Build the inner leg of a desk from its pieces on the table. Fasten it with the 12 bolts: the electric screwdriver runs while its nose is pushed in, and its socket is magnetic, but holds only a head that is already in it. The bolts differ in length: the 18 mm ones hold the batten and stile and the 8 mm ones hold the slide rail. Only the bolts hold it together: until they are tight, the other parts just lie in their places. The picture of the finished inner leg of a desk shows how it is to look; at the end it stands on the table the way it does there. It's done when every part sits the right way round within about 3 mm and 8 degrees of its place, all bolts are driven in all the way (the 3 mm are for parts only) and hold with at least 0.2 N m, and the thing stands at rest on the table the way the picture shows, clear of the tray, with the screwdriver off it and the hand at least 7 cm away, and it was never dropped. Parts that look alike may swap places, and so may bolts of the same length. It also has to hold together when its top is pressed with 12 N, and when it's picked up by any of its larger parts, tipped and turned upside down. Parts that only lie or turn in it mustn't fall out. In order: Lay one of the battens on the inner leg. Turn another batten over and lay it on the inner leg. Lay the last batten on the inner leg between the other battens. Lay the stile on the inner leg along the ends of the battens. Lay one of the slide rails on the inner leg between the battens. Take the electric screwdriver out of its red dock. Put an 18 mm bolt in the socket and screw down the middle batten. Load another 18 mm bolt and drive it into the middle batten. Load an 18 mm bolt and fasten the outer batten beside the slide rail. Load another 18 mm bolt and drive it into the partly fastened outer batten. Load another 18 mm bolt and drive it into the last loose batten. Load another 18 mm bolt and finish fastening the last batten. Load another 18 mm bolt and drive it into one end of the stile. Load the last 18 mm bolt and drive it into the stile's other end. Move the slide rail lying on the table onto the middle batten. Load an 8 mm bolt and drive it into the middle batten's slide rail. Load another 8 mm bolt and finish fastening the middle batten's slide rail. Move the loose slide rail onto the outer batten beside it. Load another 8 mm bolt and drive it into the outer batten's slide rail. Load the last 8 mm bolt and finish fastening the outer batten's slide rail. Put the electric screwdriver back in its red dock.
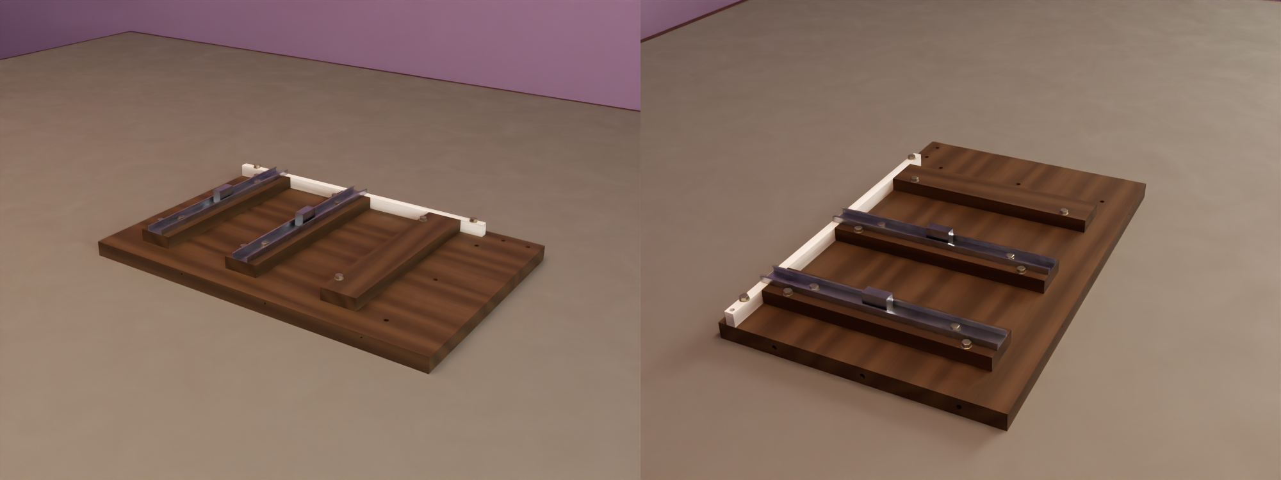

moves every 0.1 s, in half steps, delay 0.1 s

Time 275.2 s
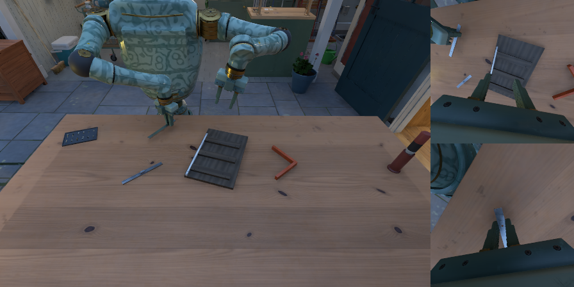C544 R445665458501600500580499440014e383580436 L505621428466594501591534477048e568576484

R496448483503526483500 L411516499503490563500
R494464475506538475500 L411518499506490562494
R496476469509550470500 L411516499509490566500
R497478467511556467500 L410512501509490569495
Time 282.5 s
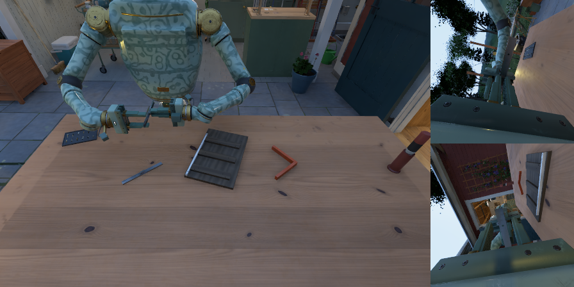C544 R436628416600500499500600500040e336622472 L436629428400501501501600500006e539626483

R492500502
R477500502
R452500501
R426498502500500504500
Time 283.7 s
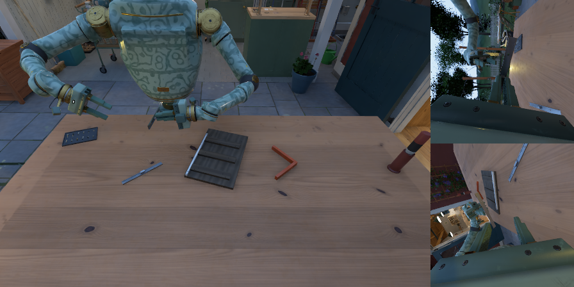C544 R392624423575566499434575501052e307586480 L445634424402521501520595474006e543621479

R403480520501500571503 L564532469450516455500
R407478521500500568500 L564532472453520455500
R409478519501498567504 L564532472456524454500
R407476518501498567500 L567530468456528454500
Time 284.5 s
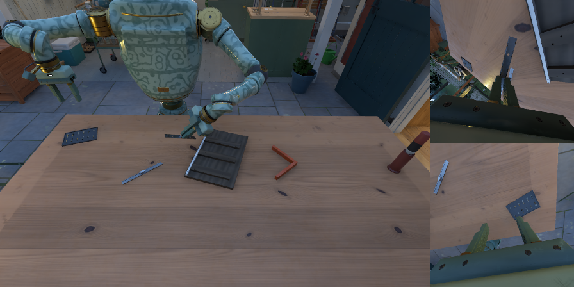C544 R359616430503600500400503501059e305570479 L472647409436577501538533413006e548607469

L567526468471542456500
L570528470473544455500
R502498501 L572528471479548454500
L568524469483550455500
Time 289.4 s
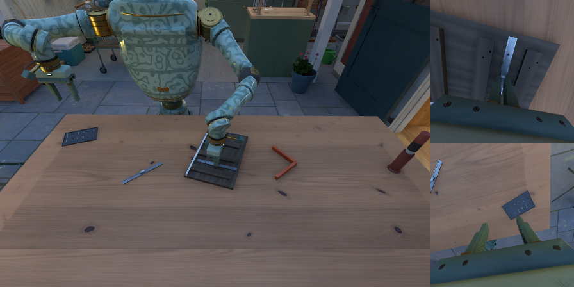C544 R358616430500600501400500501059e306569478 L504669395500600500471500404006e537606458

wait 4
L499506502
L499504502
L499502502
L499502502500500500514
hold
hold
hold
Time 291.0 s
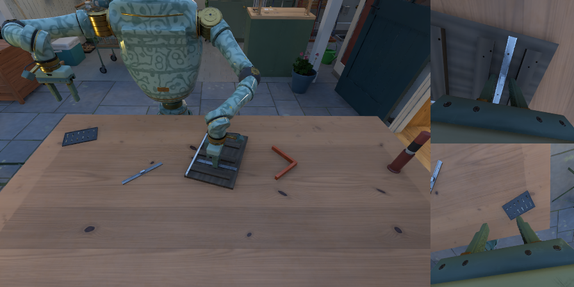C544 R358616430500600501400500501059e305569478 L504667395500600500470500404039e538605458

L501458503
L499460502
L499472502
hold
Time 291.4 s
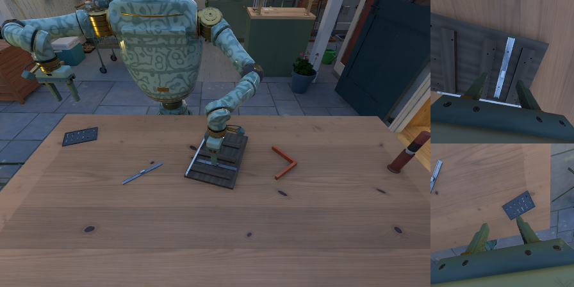C544 R358616430500600501400500501059e305569478 L504659395500600500471500404062e540601457

hold
hold
L501498503
hold
hold
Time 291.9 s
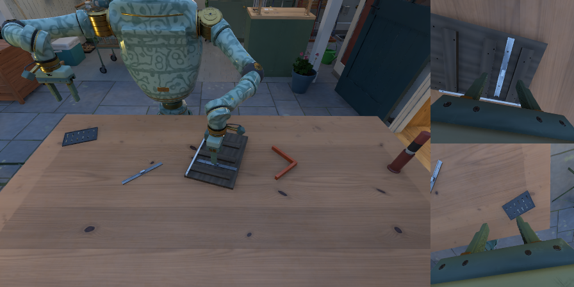C544 R358616430500600501400500501059e305569478 L504659395500600500471500404062e540601458

L500500500
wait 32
B500501500
B500505500
B500512500
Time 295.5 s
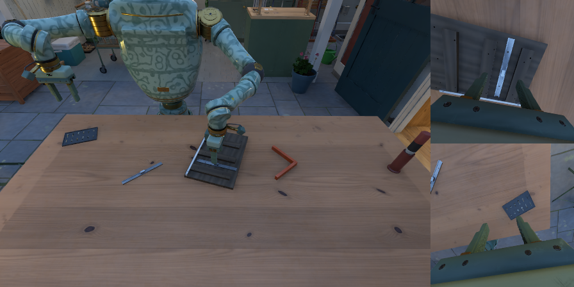C544 R359616430500600501400500501059e306569478 L504659395500600500471500404062e541601457

B499519500
B499525500
B499530500
B499536500
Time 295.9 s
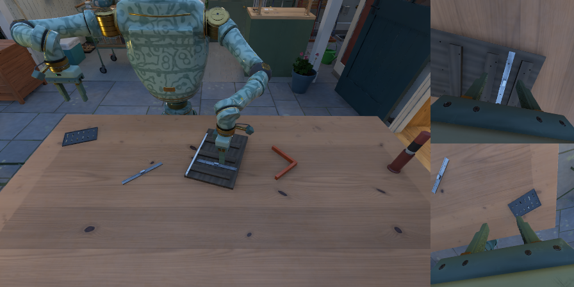C544 R369616430500600501400500501059e317569478 L515659395500600500471500404062e552601458

B499542501
B499547501
B498551500
B498555500
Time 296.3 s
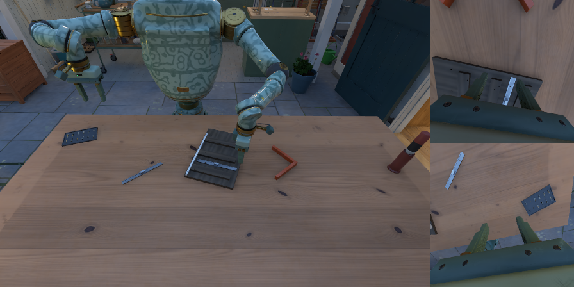C544 R390616430500600501400500501059e337569479 L535659396500600500471500404062e572601458

B498558500
B498561500
B498563501
B498564501
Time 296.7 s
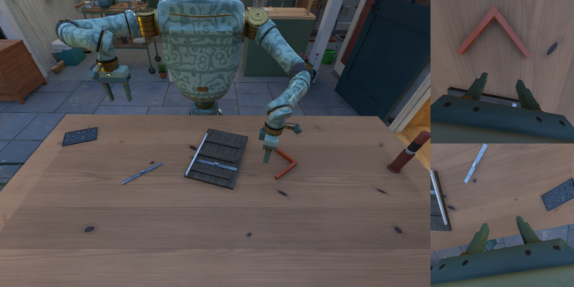C544 R416616431500600501400500501059e363569479 L562659397500600500471500404062e598601459

B498564500
B498563500
B498562501
B498561501
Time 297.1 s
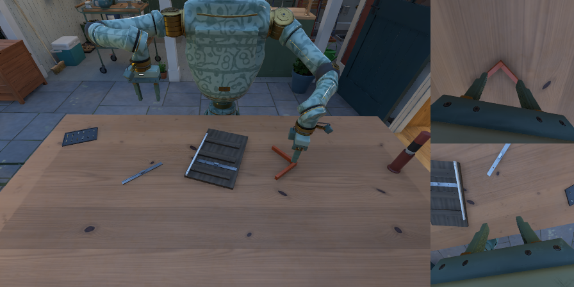C544 R444616432500600501400500501059e391569480 L589659398500600500471500404062e625601460

B499559500
B499555500
B498551500
B498547500
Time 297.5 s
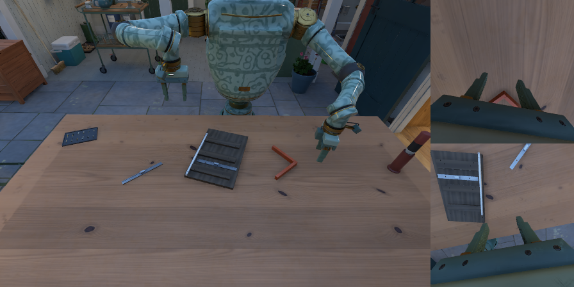C544 R468616432500600501400500501059e415569480 L614659399500600500471500404062e650601461

B499543501
B499537501
B499531500
L497498501500500500500 B499525500
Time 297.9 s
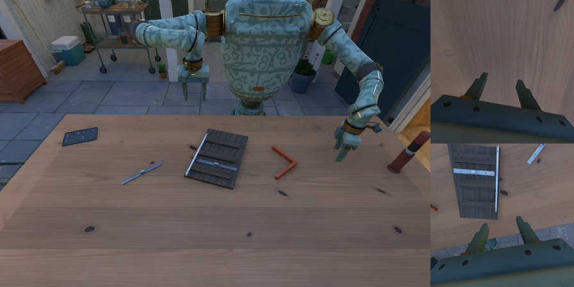C544 R485616433500600501400500501059e431569481 L630659399500600500471500404062e666601462

B499519500
B500513500
hold
hold
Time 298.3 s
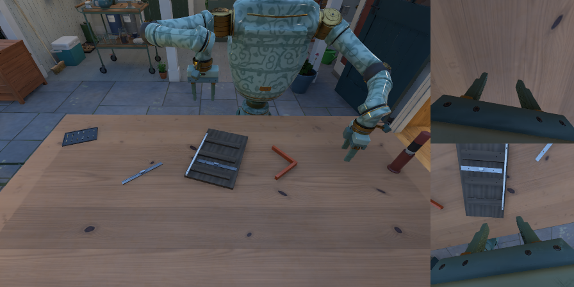C544 R491616433500600501400500501059e437569481 L636659399500600500471500404062e672601462

hold
hold
hold
hold
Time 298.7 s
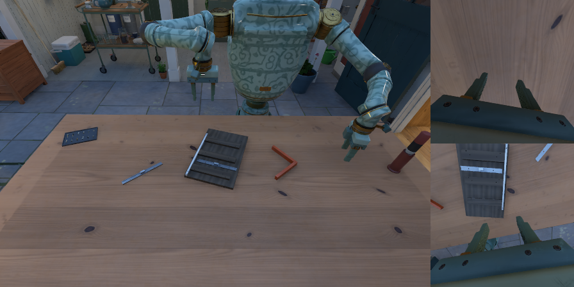C544 R490616433500600501400500501059e437569481 L636659399500600500471500404062e672601462

hold
hold
hold
hold
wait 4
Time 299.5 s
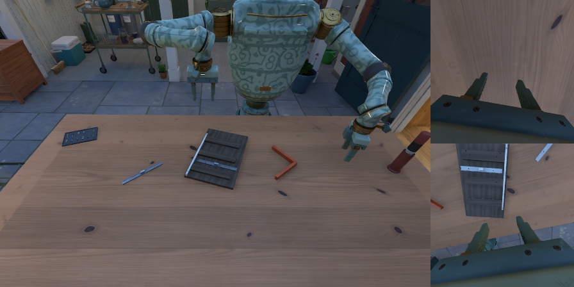C544 R490616433500600501400500501059e437569481 L636659399500600500471500404062e672601462

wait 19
L504488500
L514474499
L524454499
L534436498
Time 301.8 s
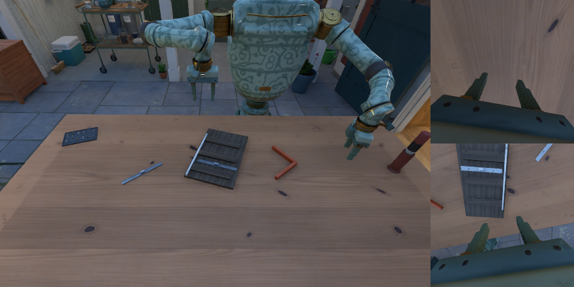C544 R490616433500600501400500501059e437569481 L639653399500600500471500404062e674598462

L542424497
L546418498
L547416496
L545418495
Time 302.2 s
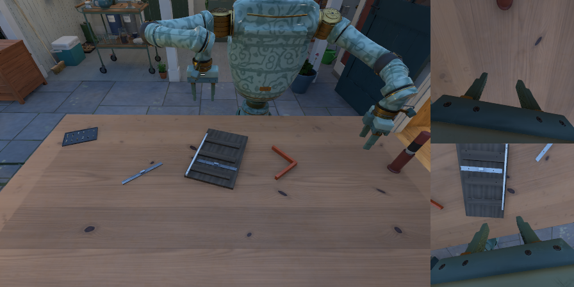C544 R490616433500600501400500501059e437569481 L648636398500600500471500404062e680589463

L548420494500502500500
L551420496500504500500
L561436496500514500500
L571458495501528498505
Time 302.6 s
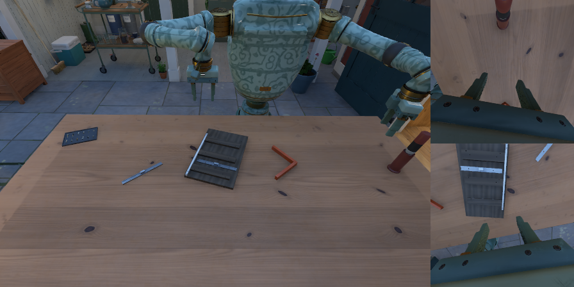C544 R490616433500600501400500501059e437569481 L660620397500600499466499406062e683580464

L583480490501544498500
L592492488500554500500
L593500489500556500500
L588500491498554499500
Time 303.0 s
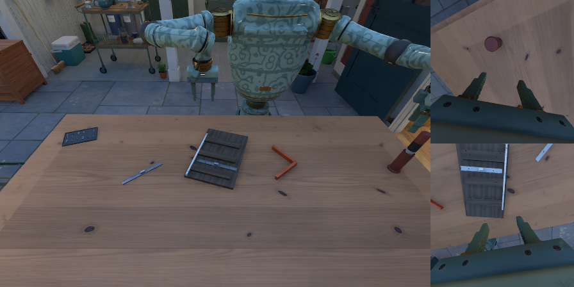C544 R490616433500600501400500501059e437569481 L679617394499600500434500425067e684580464

L571500495498544499500
L553500498499532497500
L532500498499518497503
hold
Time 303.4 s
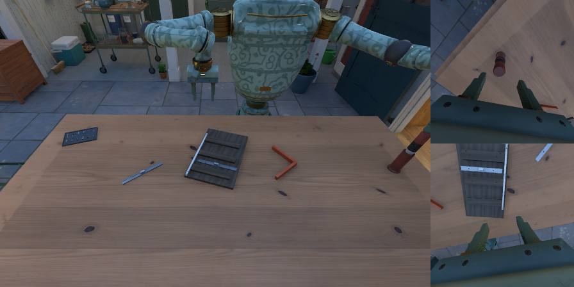C544 R490616433500600501400500501059e437569481 L691617393499600500418500443070e683580463

L500500500498500499496
hold
hold
hold
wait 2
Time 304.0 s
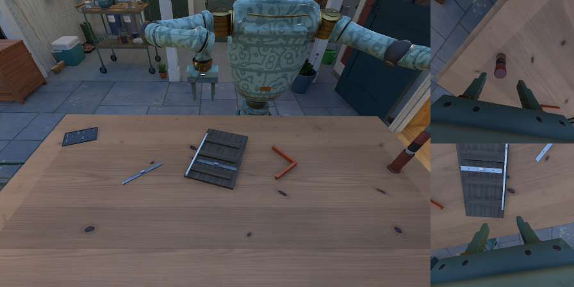C544 R490616433500600501400500501059e437569481 L691618393500600499418500443066e683580463

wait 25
L502498501500500500490
L503512502
L506532501
L506552501
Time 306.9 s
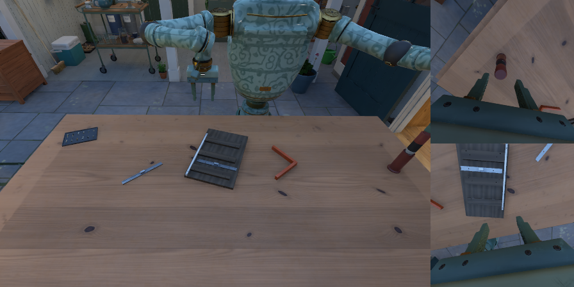C544 R490616433500600501400500501059e437569481 L692621393500600500418500443056e683582464

L506564501
L504568500500500500500
L502566501
L499558502
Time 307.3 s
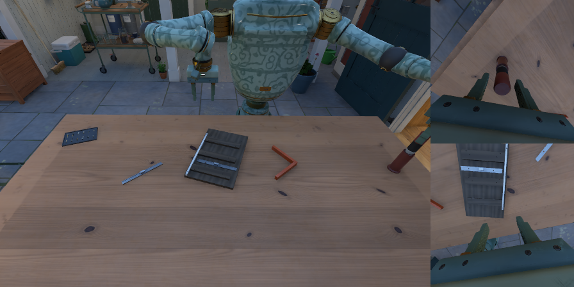C544 R490616433500600501400500501059e437569481 L692635393500600500418500443056e682588464

L501546503
L501530503
L499518502
hold
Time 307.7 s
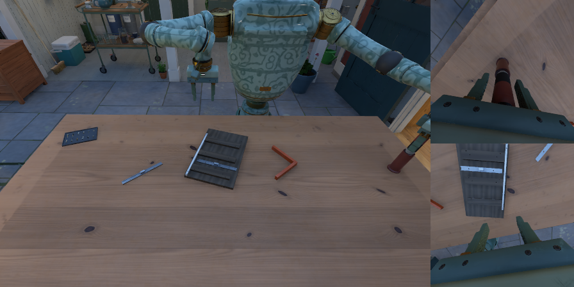C544 R490616433500600501400500501059e437569481 L692643393500600500418500443056e681591465

L500502500
L500500500500500500460
L500498500500500500460
L500498500500500500460
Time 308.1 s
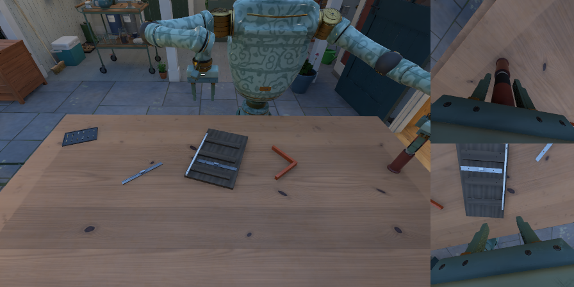C544 R490616433500600501400500501059e437569481 L692643393500600500418500443031e681591465

L501498503500500500490
L501498503500500500490
L501498503500500500490
hold
hold
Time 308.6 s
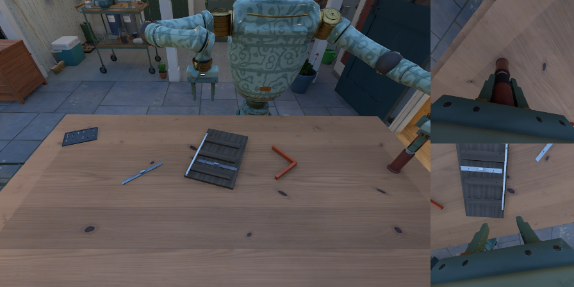C544 R490616433500600501400500501059e437569481 L692643393499600500418499443031e681591465

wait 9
L501486503
L501472503
L499450502
L497430501
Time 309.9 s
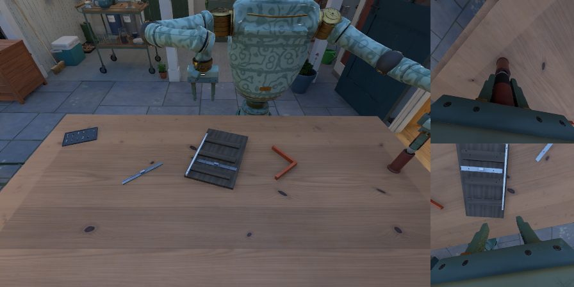C544 R490616433500600501400500501059e437569481 L692638394500600500418500443031e682589465

L500420500
L500416500
L500410500
L499406502
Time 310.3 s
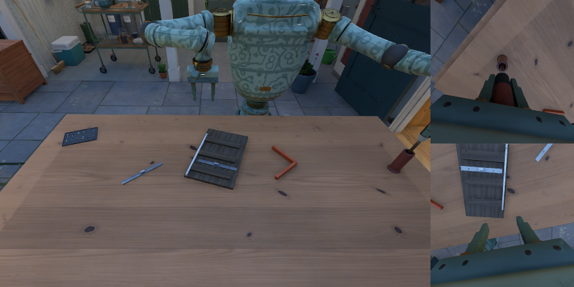C544 R490616433500600501400500501059e437569481 L692620393500600500418500443031e683582464

L497412501
L497424501
L497454501
hold
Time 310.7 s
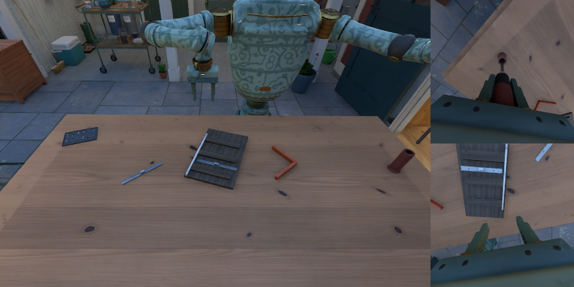C544 R490616433500600501400500501059e437569481 L692605393500600500418500443031e682574462

L500496500
hold
hold
hold
hold
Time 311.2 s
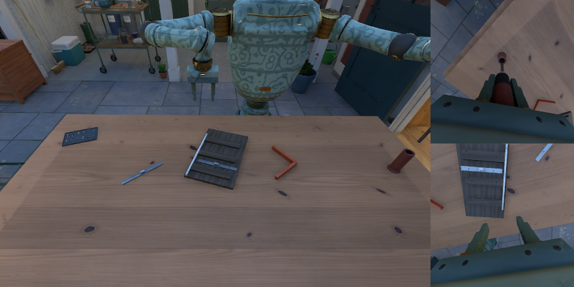C544 R490616433500600501400500501059e437569481 L692605393500600500418500443031e682573461

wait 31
B500499500
B500494500
B501486500
B501478500
